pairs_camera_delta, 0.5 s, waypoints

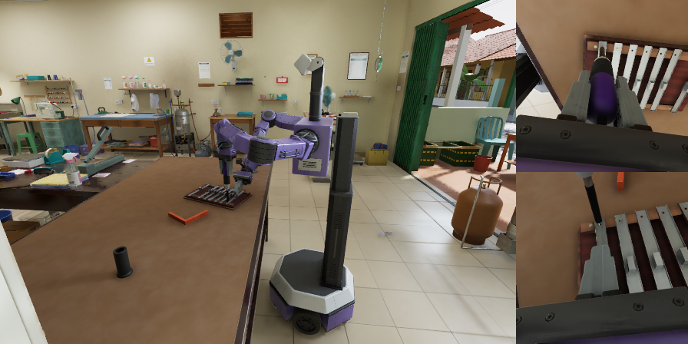R -117 102 1320, -37 75 -55, -90 -14 42, 0. L -152 0 1206, 1 94 34, -86 -17 49, 30. Base. Camera 581, 0 -95 -33

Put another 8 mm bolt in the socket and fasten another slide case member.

R: position x=+0 y=+0 z=+0 rotation rx=+0.5 ry=+0.0 rz=-0.1 | L: position x=-1 y=+4 z=+0 grip=-30 | base forward=+0 left=+0 turn_left=+0.0
